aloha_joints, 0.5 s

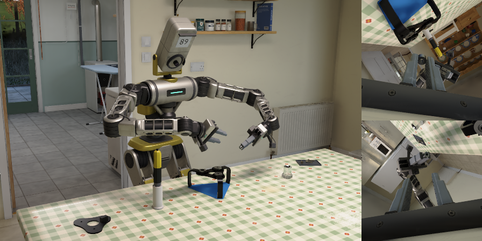R joints 67 49 -74 101 -48 43 -120, 456 -32 236, 4 93 -36, -56 -27 -78, 36. L joints 72 53 -89 88 -28 54 -139, 464 107 173, -4 -93 -38, 66 -31 69, 15. Torso joints 392. Base. Camera 1661 -1254 703, -75 62 -23, 64 77 0
[1.252, 0.923, -1.554, 1.533, -0.488, 0.940, -2.429, 0.14, 1.172, 0.852, -1.288, 1.759, -0.842, 0.753, -2.096, 0.33, 0.392, 0.000, 0.000, 0.000]

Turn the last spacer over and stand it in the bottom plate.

[1.068, 0.923, -1.388, 1.544, -0.139, 0.960, -2.635, 0.00, 0.847, 0.606, -1.061, 1.573, -0.621, 0.769, -2.559, 0.33, 0.389, 0.000, 0.000, -0.001]
